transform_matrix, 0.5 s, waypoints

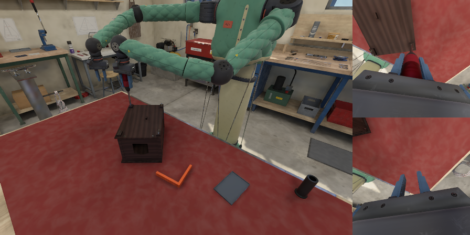R 800 -586 1042, 0 0 -100, 70 -71 0, 30. L 802 -295 1080, -1 0 -100, 34 -94 0, 36. Base. Camera 1266 454 1434, -63 -53 -56, -65 76 1
right matrix: 0.710 0.705 0.000 0.800 0.705 -0.710 0.001 -0.586 0.001 -0.001 -1.000 1.042; gripper: 0.030
left matrix: 0.940 0.341 -0.007 0.802 0.341 -0.940 -0.004 -0.295 -0.008 0.001 -1.000 1.080; gripper: 0.036
base: 0.000 0.000 0.000

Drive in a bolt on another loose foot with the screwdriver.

right matrix: 0.715 0.699 -0.002 0.800 0.699 -0.715 0.008 -0.586 0.004 -0.007 -1.000 1.042
left matrix: 0.940 0.342 0.002 0.803 0.342 -0.940 -0.006 -0.295 0.000 0.006 -1.000 1.076; gripper: 0.000
